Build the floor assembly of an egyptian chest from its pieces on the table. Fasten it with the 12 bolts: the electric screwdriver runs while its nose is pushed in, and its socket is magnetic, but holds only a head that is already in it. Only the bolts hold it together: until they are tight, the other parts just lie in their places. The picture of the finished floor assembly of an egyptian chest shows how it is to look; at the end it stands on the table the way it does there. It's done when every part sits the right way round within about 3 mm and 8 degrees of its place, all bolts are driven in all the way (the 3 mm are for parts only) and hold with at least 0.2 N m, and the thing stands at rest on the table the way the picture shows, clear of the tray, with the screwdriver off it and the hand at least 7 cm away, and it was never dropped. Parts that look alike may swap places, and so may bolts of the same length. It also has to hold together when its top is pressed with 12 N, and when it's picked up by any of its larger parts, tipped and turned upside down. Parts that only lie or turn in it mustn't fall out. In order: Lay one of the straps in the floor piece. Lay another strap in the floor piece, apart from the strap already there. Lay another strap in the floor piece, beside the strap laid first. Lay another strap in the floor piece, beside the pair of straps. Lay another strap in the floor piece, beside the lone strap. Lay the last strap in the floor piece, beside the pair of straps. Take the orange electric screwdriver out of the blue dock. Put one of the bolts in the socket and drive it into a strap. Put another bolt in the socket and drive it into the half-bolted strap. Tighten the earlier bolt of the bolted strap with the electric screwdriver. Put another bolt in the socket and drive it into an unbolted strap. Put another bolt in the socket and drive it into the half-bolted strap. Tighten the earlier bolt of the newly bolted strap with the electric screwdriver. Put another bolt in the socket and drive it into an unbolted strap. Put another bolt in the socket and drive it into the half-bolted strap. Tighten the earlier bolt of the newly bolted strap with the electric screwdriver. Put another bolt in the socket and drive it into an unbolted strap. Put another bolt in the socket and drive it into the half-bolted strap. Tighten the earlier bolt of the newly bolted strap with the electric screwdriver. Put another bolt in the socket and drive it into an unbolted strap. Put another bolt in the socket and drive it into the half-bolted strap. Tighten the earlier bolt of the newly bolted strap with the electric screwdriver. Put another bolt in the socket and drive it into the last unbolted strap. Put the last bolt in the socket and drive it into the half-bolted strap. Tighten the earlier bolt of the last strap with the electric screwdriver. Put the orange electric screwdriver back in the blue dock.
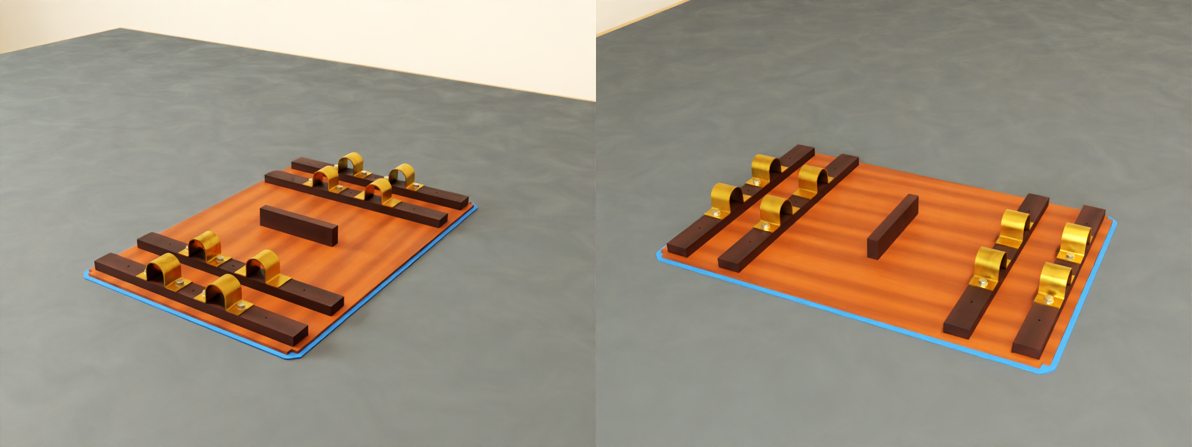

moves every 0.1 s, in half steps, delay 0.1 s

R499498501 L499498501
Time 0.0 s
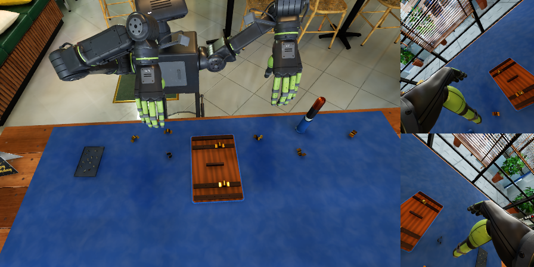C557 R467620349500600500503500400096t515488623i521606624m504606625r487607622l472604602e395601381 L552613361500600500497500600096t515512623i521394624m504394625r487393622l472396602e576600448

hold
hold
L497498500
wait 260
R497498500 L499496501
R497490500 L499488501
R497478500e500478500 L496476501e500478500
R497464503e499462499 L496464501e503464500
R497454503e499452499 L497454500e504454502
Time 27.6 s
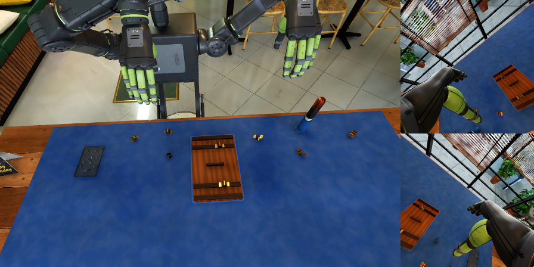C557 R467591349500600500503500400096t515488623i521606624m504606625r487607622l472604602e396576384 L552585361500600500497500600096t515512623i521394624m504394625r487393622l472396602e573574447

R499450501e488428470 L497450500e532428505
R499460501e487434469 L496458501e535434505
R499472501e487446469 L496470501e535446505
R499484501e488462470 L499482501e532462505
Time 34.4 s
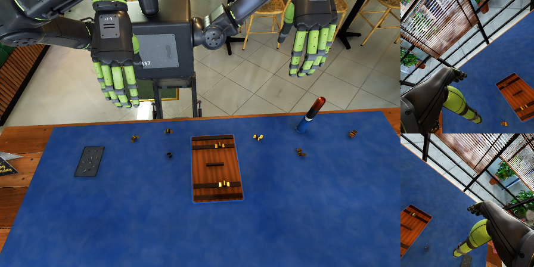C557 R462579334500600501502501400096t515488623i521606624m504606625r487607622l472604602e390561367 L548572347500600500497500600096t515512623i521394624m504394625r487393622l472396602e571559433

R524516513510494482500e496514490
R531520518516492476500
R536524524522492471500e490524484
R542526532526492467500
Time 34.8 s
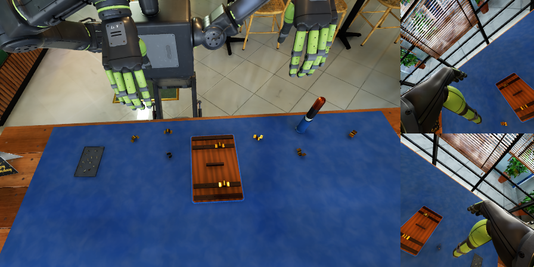C557 R468583337513599509507508401096t515488623i521606624m504606625r487607622l472604602e389564364 L548572347500600500497500600096t515512623i521394624m504394625r487393622l472396602e571559433

R547522541532492461500e488536481
R551516548539494454500
R551506554545496452500e484546480
R549494561549496450500
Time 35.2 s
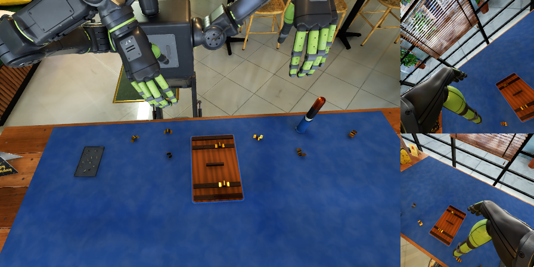C557 R480587346538586533518528406096t515488623i521606624m504606625r487607622l472604602e387572360 L548572347500600500497500600096t515512623i521394624m504394625r487393622l472396602e571560433

R545480562555498448500e482550481
R539468562564500445500
R531454559569502445500e481560483
R519440551576504447500
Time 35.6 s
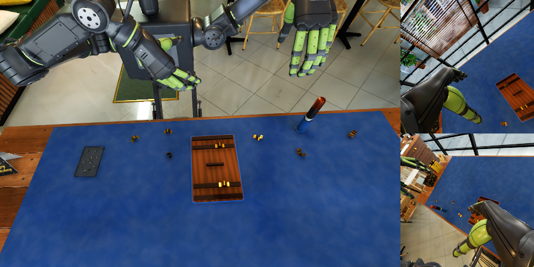C557 R491582360564546562535554423096t515488623i521606624m504606625r487607622l472604602e383584356 L548572347500600500497500600096t515512623i521394624m504394625r487393622l472396602e571560433

R505426540585506447500e479564490
R492420524592504449500
R476416504599504450500e479572495
R461418482604502453500
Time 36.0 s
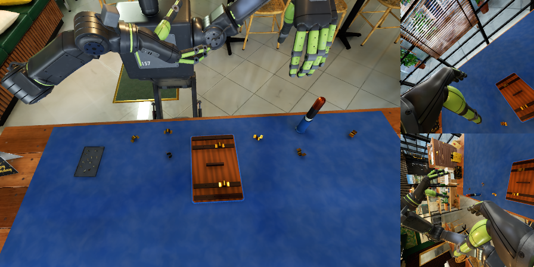C557 R494565368571477566558572462096t515488623i521606624m504606625r487607622l472604602e379598353 L548572347500600500497500600096t515512623i521394624m504394625r487393622l472396602e571560433

R447426459610502456500
R438442438614500458500
R430462420617498458500
R426488408617496460500
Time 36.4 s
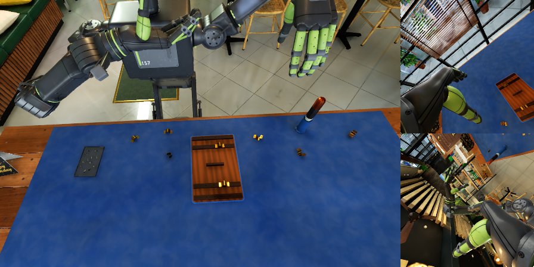C557 R483548358554418519580557516096t515488623i521606624m504606625r487607622l472604602e374614354 L548572347500600500497500600096t515512623i521394624m504394625r487393622l472396602e571559433

R422516398618494462500
R422544395618494462500
R426572399616496462500
R432598411613496465500
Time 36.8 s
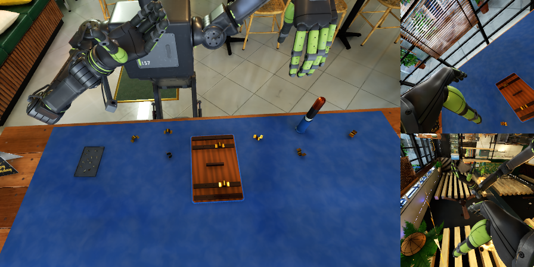C557 R467551333531423445588501548096t515488623i521606624m504606625r487607622l472604602e368629359 L548572347500600500497500600096t515512623i521394624m504394625r487393622l472396602e571559433

R438618426610496467500
R441636443608500469500e483566538
R447646465604504470500
R452654485601506473500
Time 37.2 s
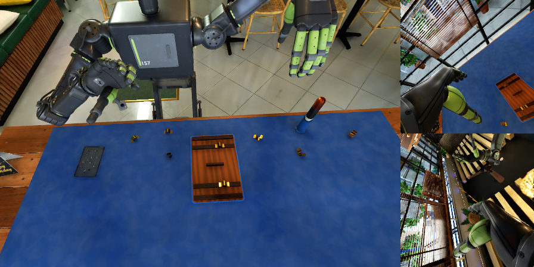C557 R453578314520483403580446526096t515488623i521606624m504606625r487607622l472604602e363643367 L548572347500600500497500600096t515512623i521394624m504394625r487393622l472396602e571560433

R455654502597510477500
R453656509592516481500e479534542
R449646510582524485500
R445636511577530488500
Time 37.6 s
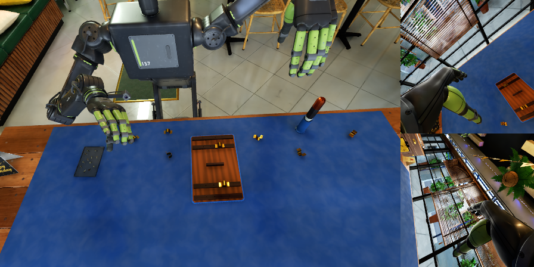C557 R441620314515556418566433466096t515488623i521606624m504606625r487607622l472604602e358655379 L547572347500600500497500600096t515512623i521394624m504394625r487393622l472396602e571559433

R446624518570532489500
R447612526564532492500
R451598533557530493500
R455586537551530496500
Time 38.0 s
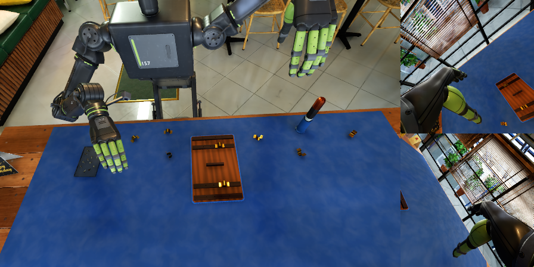C557 R431645318507586449551453428096t515488623i521606624m504606625r487607622l472604602e357659384 L547572347500600500497500600096t515512623i521394624m504394625r487393622l472396602e571560433

R459574539545528498500
R465562539538524500500
R468554536534522501500e502516517
R474542533528518501500
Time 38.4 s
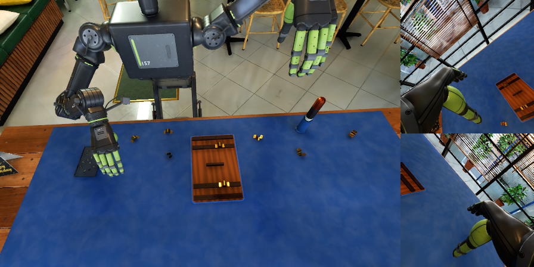C557 R422662328502598480533481408096t515488623i521606624m504606625r487607622l472604602e356662389 L547572347500600500497500600096t515512623i521394624m504394625r487393622l472396602e571560433

R479530528523514501500
R482522522516512502500
R487514515510508502500
R494508508506504500500
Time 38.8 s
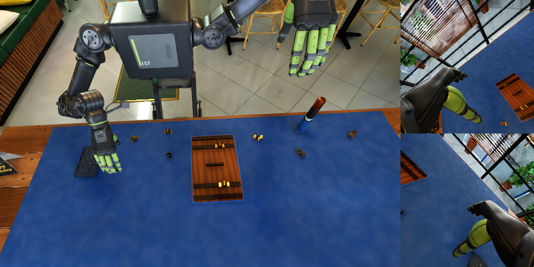C557 R417670334500600497522497402096t515488623i521606624m504606625r487607622l472604602e357665392 L547572347500600500497500600096t515512623i521394624m504394625r487393622l472396602e571560433

hold
hold
R499498501
hold
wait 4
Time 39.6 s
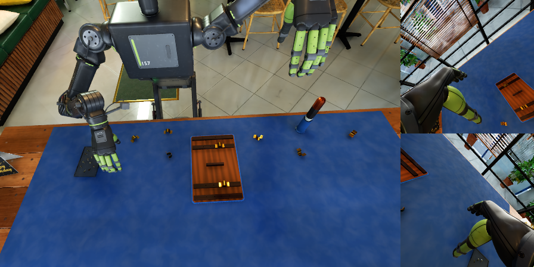C557 R417671335500600500520500402096t515488623i521606624m504606625r487607622l472604602e357665392 L547572347500600500497500600096t515512623i521394624m504394625r487393622l472396602e571560433

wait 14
Ri499500500m500491500r500498500
Ri497500500m500470494r500475500l501490505
Ri495500500m501448474r501445484l504460505
Ri495500500m502450454r502442459l507438483
Rm502471458r502463447l506449456
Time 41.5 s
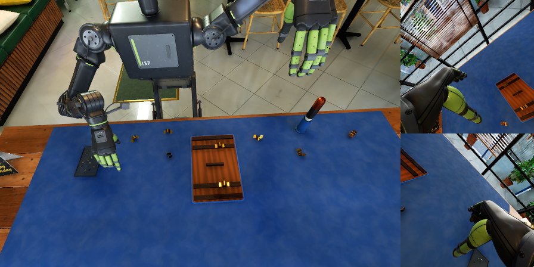C557 R417671336500600500520500402080t515488623i517605624m505561609r488563614l475576609e356665392 L547572347500600500497500600096t515512623i521394624m504394625r487393622l472396602e571560433

Rm501491476l503477457
Rl500498475
Rm500500498r500500496l500501494
Rl501500498
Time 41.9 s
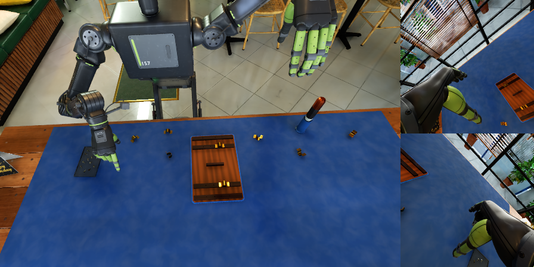C557 R417671335500600500520500402072t515488623i515605624m506544575r490540566l479538561e356665392 L547572347500600500497500600096t515512623i521394624m504394625r487393622l472396602e571560433

Rl501500498
hold
R498500504500496500500t500505502i500493502
R498502507500490500500
R498508516500478500500t500511501i500491501
R498512524500464500500t500511500i500494500
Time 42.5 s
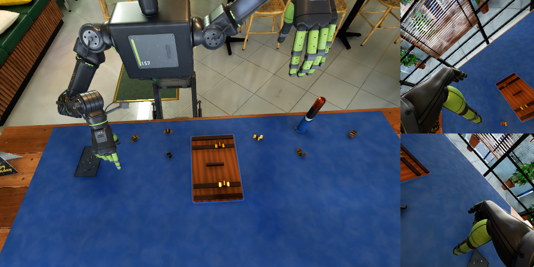C557 R417672337500600500528500404061t515494625i515598626m506544575r490540566l479539560e354664394 L548572347500600500497500600096t515512623i521394624m504394625r487393622l472396602e571560433

R496516531500452500500t500511500i500489500
R496520537500442500500t500511500i500488500
R496522540500436500500t500513500i500488500
R498522538501436499500t500512500i500489500
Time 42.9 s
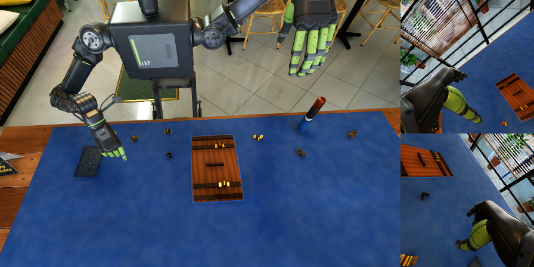C557 R416676343499600500560501420042t515507625i515585626m506544575r490540566l479539560e347662400 L547572347500600500497500600096t515512623i521394624m504394625r487393622l472396602e571560433

R498524538501436499500t500510500i500488500e471480528
R496524540500436497500t500508500i500495500
R496522540499436499500t500502500i500495500
R498522538500434500500t500502500
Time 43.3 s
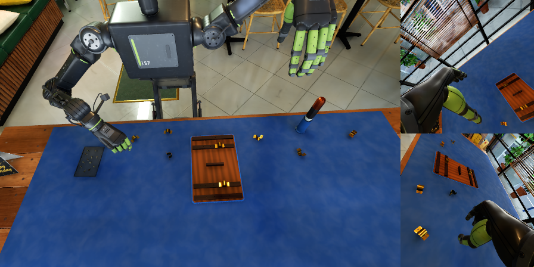C557 R416681352500600500590500457024t515520625i515574626m506544574r490540566l479539560e340657407 L547572347500600500497500600096t515512623i521394624m504394625r487393622l472396602e571560433

R499522540500434500500t500502499i500495499l500501499
R496524540500436500500t500512497i501487497m500500497r500501498l500500498
R496524540500436500500t500501500i499500500m500500499r501500500l500500499
R499524540500434500500i500504501m500500501
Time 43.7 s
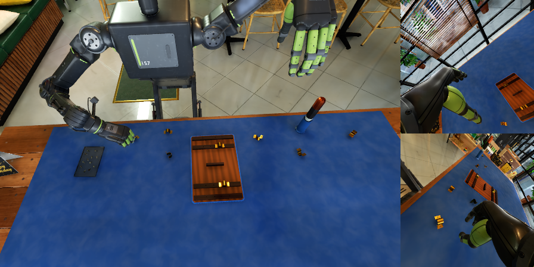C557 R415687362500600500599500510013t515527623i516565624m506544572r490540565l479539559e339655406 L547572347500600500497500600096t515512623i521394624m504394625r487393622l472396602e571560433

R499522540500436500500r500500501l500500501e520516481
R498522538501436501500i500502500m500500501
R499520537501440501500
R499518531500446500500
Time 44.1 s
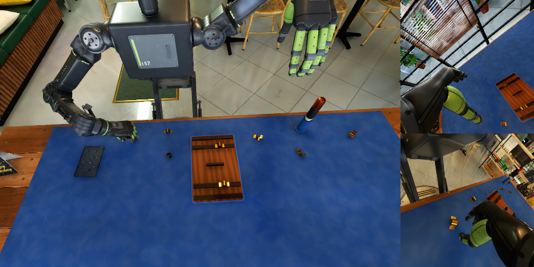C557 R415692370500600500584500555021t515522624i515571625m506544574r490540566l478539560e343658401 L547572347500600500497500600096t515512623i521394624m504394625r487393622l472396602e571560433

R499514525500458500500
R498508518500472500500
R497504511500486500500
R498502504500494500500
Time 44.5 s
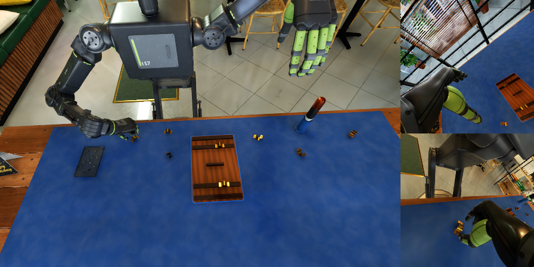C557 R415694374500600500569500572021t515522624i515571625m506544574r490540566l478539560e345659400 L547572347500600500497500600096t515512623i521394624m504394625r487393622l472396602e571560433

hold
hold
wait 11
R499502501
R500506503501500499500
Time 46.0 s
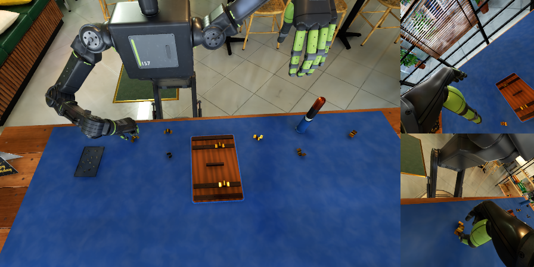C557 R415695374500600500568500573021t515522624i515571625m506544574r490540566l478539560e345659399 L547572347500600500497500600096t515512623i521394624m504394625r487393622l472396602e571560433

R503514503
R503520503
R503524503501500499500
R501522501
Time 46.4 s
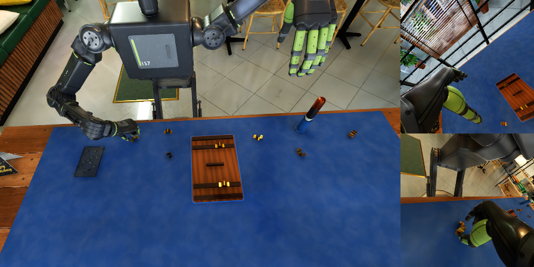C557 R415698374501600501568499573021t515522624i515571625m506544574r490540566l478539560e346660400 L547572347500600500497500600096t515512623i521394624m504394625r487393622l472396602e571560433

R500518500
R499510501
R499506501
hold
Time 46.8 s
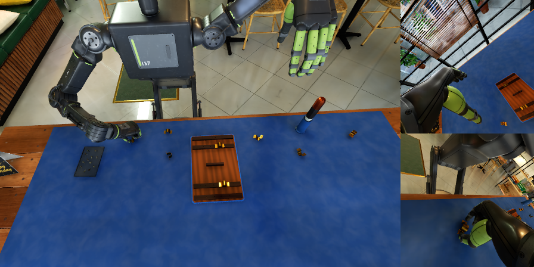C557 R416702374501600501568498573021t515522624i515571625m506544574r490540566l478539560e346661401 L547572347500600500497500600096t515512623i521394624m504394625r487393622l472396602e571560433

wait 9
Rt500505500i500496500
Rt500506500i500491500
Ri500496500
Rt500505500i500496500
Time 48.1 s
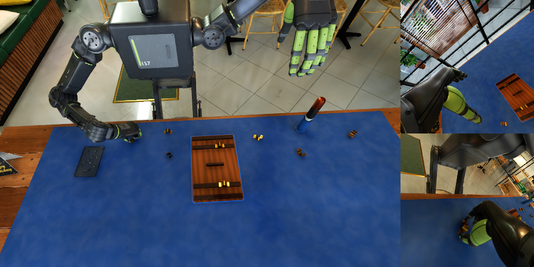C557 R416702374501600501568498573015t515525624i515568625m506544574r490540566l478539560e346661401 L547572347500600500497500600096t515512623i521394624m504394625r487393622l472396602e571560433

Rt500504500i500497500
Rt500501500i500499500
Rt500505499i500494499m500500498r500500498l501500498
Rt500506498i501493498m500500497r500500497
Rm500500497r500500497l501500497
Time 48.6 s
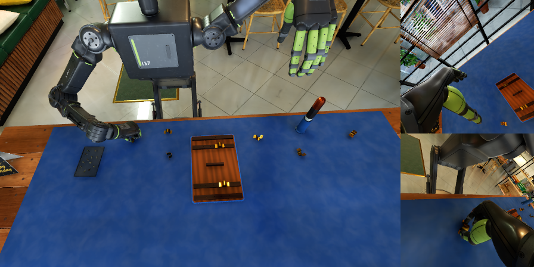C557 R416702374501600501568498573008t515530624i516563625m506544574r490540566l479539559e346661401 L547572347500600500497500600096t515512623i521394624m504394625r487393622l472396602e571560433

Rt500505499m500500497r500500497
Rm500500497r500500497l500500497
Rm500500497r500500497
Rt501506499i500496499m500500497r500500497l500501498
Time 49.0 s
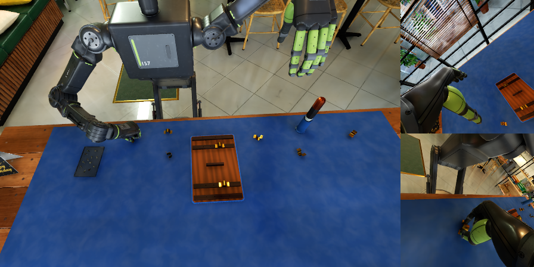C557 R416702374501600501568498573006t515531624i516561625m506544570r490540562l479539556e346661401 L547572347500600500497500600096t515512623i521394624m504394625r487393622l472396602e571560433

Rm500500497r500501498
Rl500501499
Rr500501499l500501499
Ri501495499r500501499
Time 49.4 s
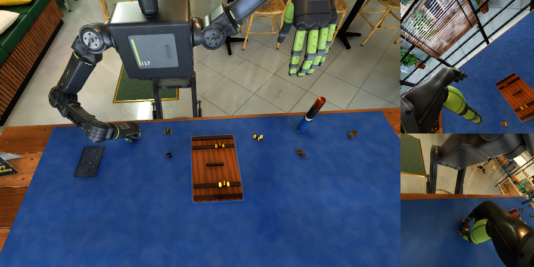C557 R416702374501600501568498573006t515531624i515562625m506544566r490541559l479540554e346661401 L547572347500600500497500600096t515512623i521394624m504394625r487393622l472396602e571560433

hold
hold
Rm500501499
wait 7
R500496500
R500492500
R503484500
R511476500500504500500
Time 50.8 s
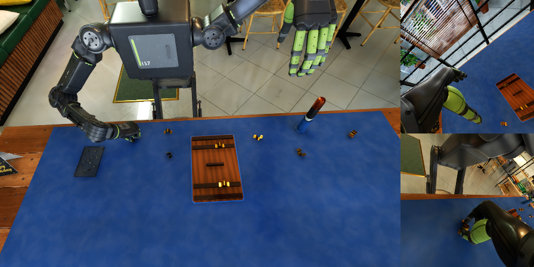C557 R416702374501600501568498573007t515532624i516562625m507545565r490542558l478541553e346661401 L547572347500600500497500600096t515512623i521394624m504394625r487393622l472396602e571560433

R525468501500508500500
R545462498500512500500
R564460497500516500500
R578466498500520500500
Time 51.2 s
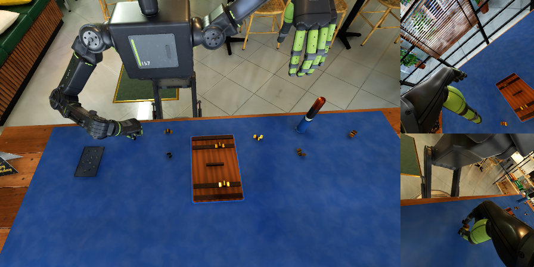C557 R423694374501600501573499568007t516532624i516562625m507545565r490542558l478541553e351663396 L547572347500600500497500600096t515512623i521394624m504394625r487393622l472396602e571560433

R589472498500524500500
R595478498501526499500
R598484498500526497500
R598486498499526499500
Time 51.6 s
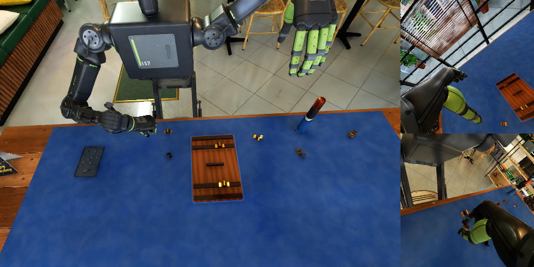C557 R443689373501600502584498554006t516532624i516562625m507545565r490542558l478541553e365668388 L548572347500600500497500600096t515512623i521394624m504394625r487393622l472396602e571560433

R598488498499528499500e581524478
R598492498500528500500
R599496500499526499500
R595500498499526499500
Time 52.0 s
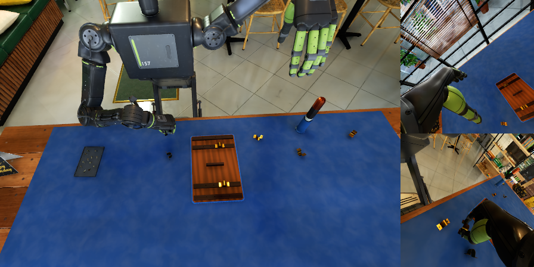C557 R465687373501600501593499536006t516532624i516562625m507545565r490542558l478541553e383672383 L548572347500600500497500600096t515512623i521394624m504394625r487393622l472396602e571560433

R593504497499526499500
R595510498499526499500
R592516501499526499500
R583522501500524497500e567512519
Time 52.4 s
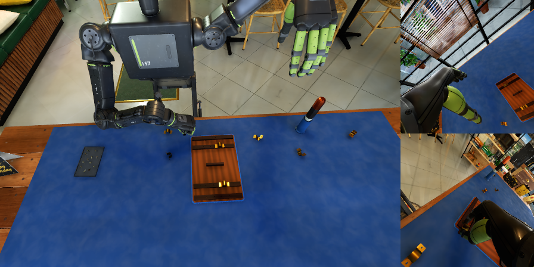C557 R484689372501600501598499520006t516532624i516562625m507545565r490542558l478541553e396674382 L548572347500600500497500600096t515512623i521394624m504394625r487393622l472396602e571560433

R568526499499520499500
R550528500499514499500e531498504
R533526499499508499500t501506498i501493498e512492492
R513518499499504499500
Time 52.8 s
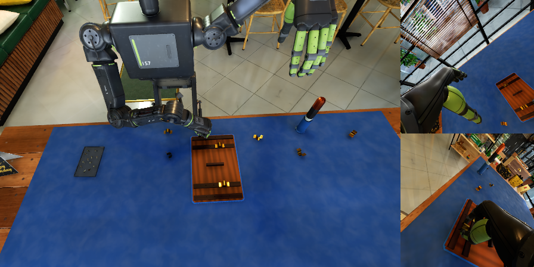C557 R500694372501600501600499505006t516532624i516562625m507545565r490542558l478541553e408675384 L548572347500600500497500600096t515512623i521394624m504394625r487393622l472396602e571559433

R501510499
hold
R499502501
hold
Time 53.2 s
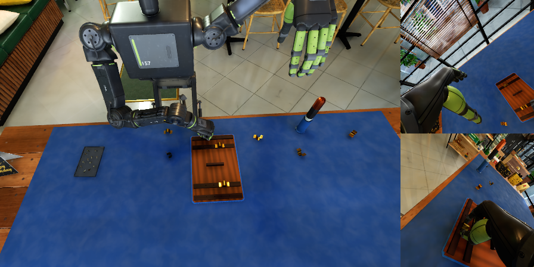C557 R502697372502600500600498503006t516532624i516561625m507545565r490542558l478541553e408674384 L547572347500600500497500600096t515512623i521394624m504394625r487393622l472396602e571559433

hold
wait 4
Rt500506499
hold
hold
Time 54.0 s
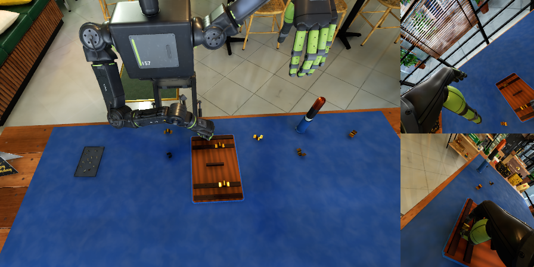C557 R502697372502600500600498503006t516531624i516561625m507545565r490542558l478541553e408674384 L548572347500600500497500600096t515512623i521394624m504394625r487393622l472396602e571559433

hold
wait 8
Rt501506498
hold
hold
